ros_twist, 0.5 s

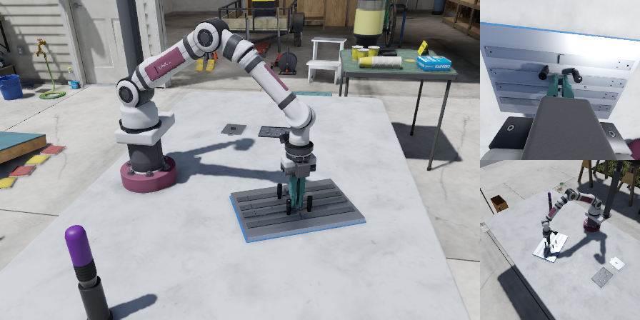R 467 -109 793, 0 0 -100, -91 -41 0, 7. Camera 501 -946 1355, -19 87 -46, 98 20 -3

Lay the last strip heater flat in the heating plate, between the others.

twist: {linear: {x: 0.000, y: 0.000, z: -0.005}, angular: {x: 0.00, y: 0.00, z: 0.00}}
gripper: {position: 0.000}
